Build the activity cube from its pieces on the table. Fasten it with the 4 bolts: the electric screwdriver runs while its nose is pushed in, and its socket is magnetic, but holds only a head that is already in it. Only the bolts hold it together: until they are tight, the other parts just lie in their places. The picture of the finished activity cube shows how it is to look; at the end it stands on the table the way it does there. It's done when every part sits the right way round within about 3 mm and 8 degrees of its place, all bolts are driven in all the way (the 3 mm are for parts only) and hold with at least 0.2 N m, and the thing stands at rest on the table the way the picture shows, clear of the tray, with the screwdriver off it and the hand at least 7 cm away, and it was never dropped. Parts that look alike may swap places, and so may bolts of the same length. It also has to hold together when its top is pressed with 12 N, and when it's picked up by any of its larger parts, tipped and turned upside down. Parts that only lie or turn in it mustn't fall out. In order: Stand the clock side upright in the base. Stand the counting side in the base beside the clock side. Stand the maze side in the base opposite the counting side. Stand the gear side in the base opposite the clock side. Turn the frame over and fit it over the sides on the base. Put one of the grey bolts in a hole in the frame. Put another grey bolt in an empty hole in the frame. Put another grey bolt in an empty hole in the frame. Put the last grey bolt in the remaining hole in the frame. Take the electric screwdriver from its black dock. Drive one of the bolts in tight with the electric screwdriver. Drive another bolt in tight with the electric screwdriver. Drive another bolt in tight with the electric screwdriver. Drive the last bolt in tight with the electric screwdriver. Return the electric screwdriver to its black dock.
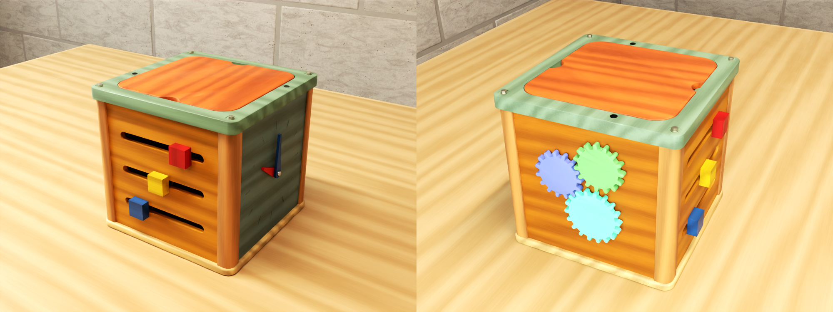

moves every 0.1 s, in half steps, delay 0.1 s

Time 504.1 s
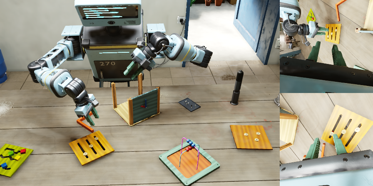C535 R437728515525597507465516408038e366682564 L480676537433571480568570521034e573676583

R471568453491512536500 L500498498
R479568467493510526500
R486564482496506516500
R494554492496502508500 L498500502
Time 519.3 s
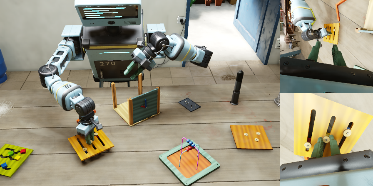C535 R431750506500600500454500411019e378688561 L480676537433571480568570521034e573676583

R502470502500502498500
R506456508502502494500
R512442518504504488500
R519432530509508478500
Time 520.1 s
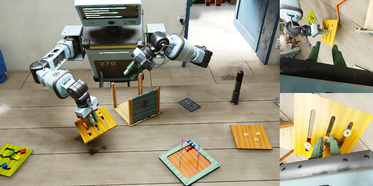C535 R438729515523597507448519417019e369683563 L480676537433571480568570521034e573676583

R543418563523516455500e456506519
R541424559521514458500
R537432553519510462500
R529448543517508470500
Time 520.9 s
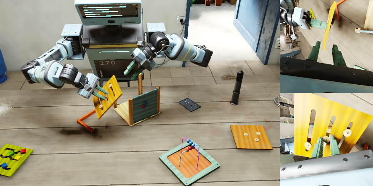C535 R452702535568570521456562435019e356686569 L480676537433571480568570521034e574676583

R500500500
hold
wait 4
R500500500500500498500
hold
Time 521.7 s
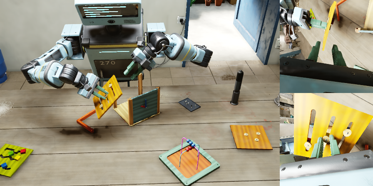C535 R452702535568570521456562435019e356686569 L480676537433571480568570521034e574675583

hold
R500498500
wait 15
L496504500
L492510498
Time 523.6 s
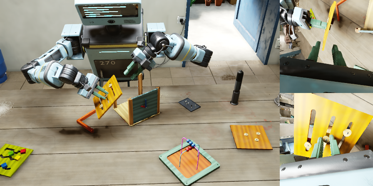C535 R452702535569570521456562435019e356687569 L480676537433571480568570521034e574675583

L484518494
L474526491
L466534489
L462540487498500500500
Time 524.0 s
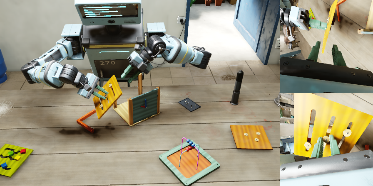C535 R452702535568570521456562435019e356687569 L475681536433571480568570521034e572677581

L460540487
L462536491
L466534491
L470532491
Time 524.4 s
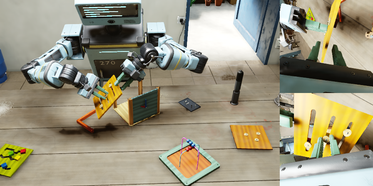C535 R452702535568570521456562435019e356687569 L467689533433571479568570521034e567681578

L476528491
L480524494
L486514496
L492508498
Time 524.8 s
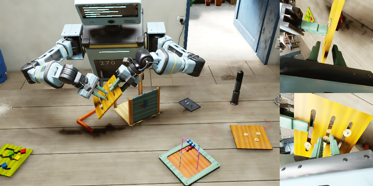C535 R452702535568570521456562435019e356687569 L462695532433571479568570520034e563684575

hold
hold
L500500500500502500466
hold
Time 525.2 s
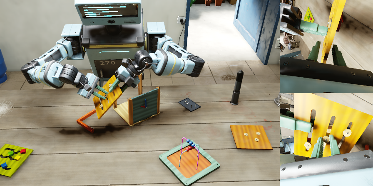C535 R452702535569570521456562435019e356687569 L461696531433571479568570520034e562684575

L500500500500500500500
hold
hold
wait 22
R500500500500500500516
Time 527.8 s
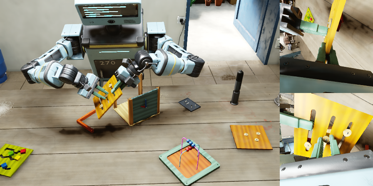C535 R452702535569570520456562435019e356687569 L461696531433571480568570520007e562684575

hold
hold
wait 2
R498498500
R496496500
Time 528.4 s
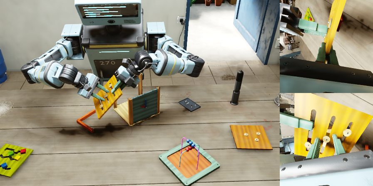C535 R452702535569570520456562435035e356687569 L461696531433571479569570520007e562684575

R490490498
R482482494
R472472491
R462462489
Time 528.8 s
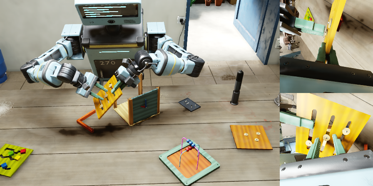C535 R450700535569570520456562435035e355686569 L461696531433571479569570520007e562684575

R450458493
R440460501
R432470514
R425480528
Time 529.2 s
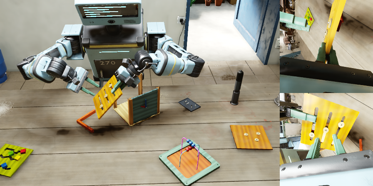C535 R439691533569570520456562435035e350682572 L461696531433571479569570520007e562684575

R421492538
R423500544e437500553
R429502544
R435500540
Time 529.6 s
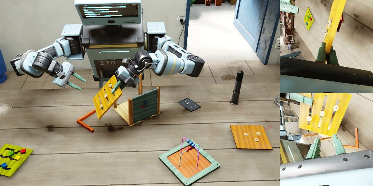C535 R422689541569570520456562435035e337682582 L461696531433571479569570520007e562684575

R451500531
R468500519
R484500510
hold
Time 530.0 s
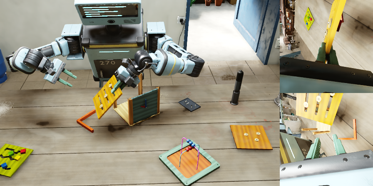C535 R411689548569570520456562435035e328683591 L461696531433571479569570520007e562684575

hold
hold
R500500500
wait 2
L500500500
R500502500 Le502492502
L500502500
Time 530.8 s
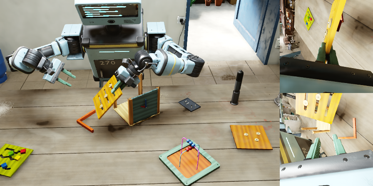C535 R410689548569570521456562435035e328683591 L461696531433571479569570520007e562684575

Re498486506 Le504488504
Re498480508 Le504484506
R500500500e498476510 Le504480508
Re498476510 L500504500e502482510
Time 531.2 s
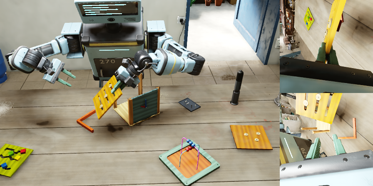C535 R410689548569570520456562435035e327680592 L461696531433571479569570520007e563681576

Re498472512 Le502480510
Re498470512 Le502476512
Re500470512 Le502476512
Re500468512 Le500472514
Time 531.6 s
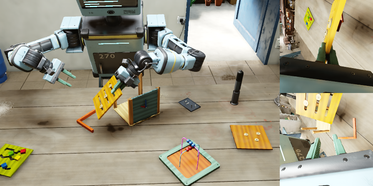C535 R411689548569570521456562435035e327674595 L461696531433572479569570520007e563677578

Re502470510 Le500474514
Re502470510 L500500500e498476514
Re502474508 Le498478512
R500498500e504476508 L500498500e498478510
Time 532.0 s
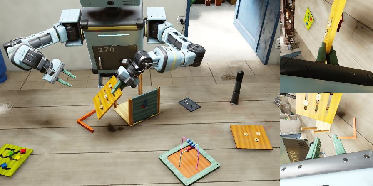C535 R410689548568570521456562435035e327667597 L461696531433571479569570520007e563671581

L500498502
R500496500e502486504 L500494500e498488506
hold
hold
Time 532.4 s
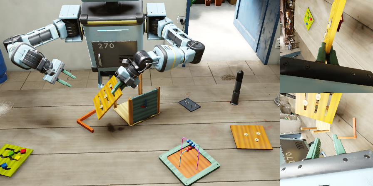C535 R410690549568570521456562435035e328664598 L461697531433572480569570520007e563668583

hold
hold
hold
hold
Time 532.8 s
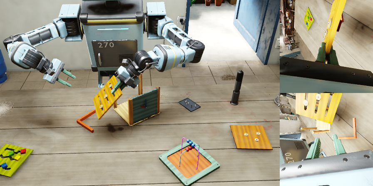C535 R410689548568570521456562435035e328663598 L461696531433571480569570520007e563667583

hold
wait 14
L500498504504496500500
L502494506508490500500
L502486512516482502500
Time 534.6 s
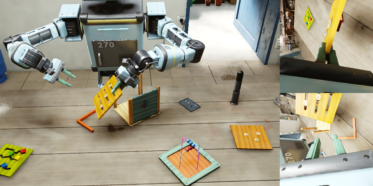C535 R410689548568570521456562435035e328663598 L461696531433572480568570522007e563667583

L504480518524474503500
L505474524532464503500
L505470526536456505500
L505468528538452505500
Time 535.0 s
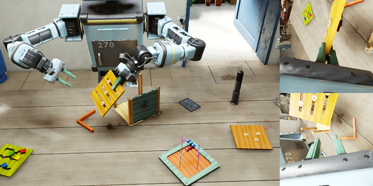C535 R410689548568570521456562435035e328663598 L462692535436574479560565546007e564664583

L505468530540452505500e504468500
L505470532540450505500
L505472532538450505500
L505474530538448505500
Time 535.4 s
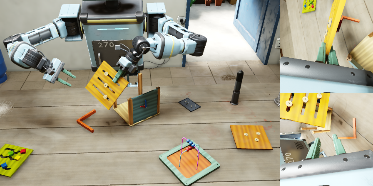C535 R410689548568570520456562435035e328663599 L463685542442578479534548581007e565658583

L505476530536448505500
L505480530536448505500
L505482532534448505500
L505482530534446505500e500472500
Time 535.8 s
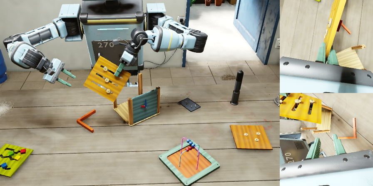C535 R410689548568570521456562435035e328663599 L465680548447582479497523597007e565653583

L505484530532446505500
L505488530532446505500
L505488530530446505500
L505492532530444505500
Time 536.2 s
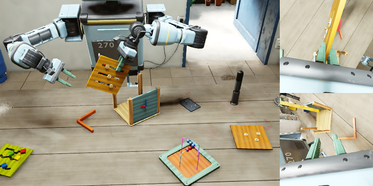C535 R410689548568570521456562435035e328663598 L466677555453586479457499590007e565648583

L507494532530442505500
L507498532528442505500e498480502
L507500530526444505500
L505500530526444505500
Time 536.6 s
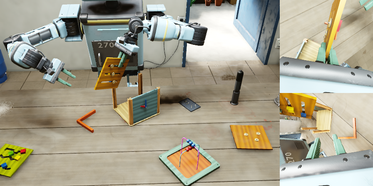C535 R410689548568570521456562435035e328663598 L467676562460589479424480561007e564644583

L505502530524442505500
L505504530522442505500
L505508530522440505500e494482500
L507508530522440505500
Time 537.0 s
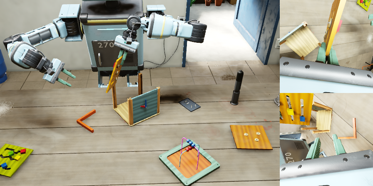C535 R410689548568570521456562435035e328663598 L468676569466592479407470519007e563641583

L507508530520440504500
L505510530518444504500
L505514528516450502500
L505516522514458502500
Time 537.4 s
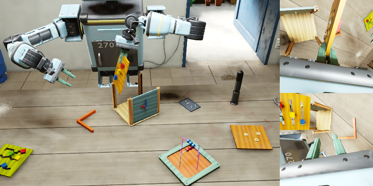C535 R410689548568570521456562435035e328663598 L470678575472594480410467472007e561638583

L504518516510470502500
L502518510504482502500
L500512504
L500506500500498500500
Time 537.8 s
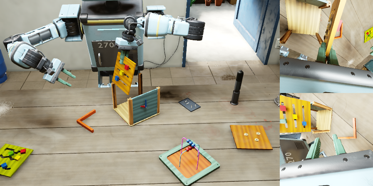C535 R410689548568570521456562435035e328663598 L471682579476595481420469449007e560638582

hold
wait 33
L500500500
L500502500
L500504500
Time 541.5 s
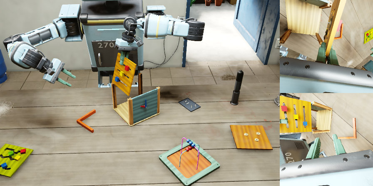C535 R410689548568570520456562435035e328663598 L471683579476595480420469448007e560639582

L500506500
L500508502
L500510502
L500510502
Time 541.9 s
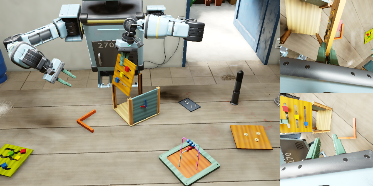C535 R410689548568570520456562435035e328663598 L471685579476595480420469448007e560640582

L500510500e502498502
L498508500
L498506500
L500508500
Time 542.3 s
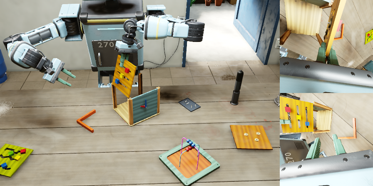C535 R410689548569570520456562435035e328662599 L470687579476595480420469448007e560640582

L500500500
hold
hold
hold
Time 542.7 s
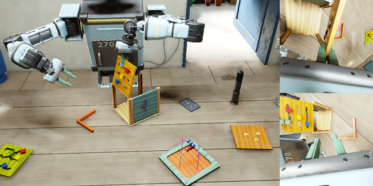C535 R411689548568570521456562435035e328663599 L470687579476595481420469448007e560640582

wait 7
L500500500498500500500
L500500502
L500500502498502502500
L500500504
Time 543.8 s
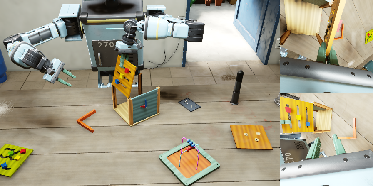C535 R410689548568570520456562435035e328663599 L470687580476595480420469449007e560640582

hold
L500500502500502500500
L502500502
L504502502502504500500
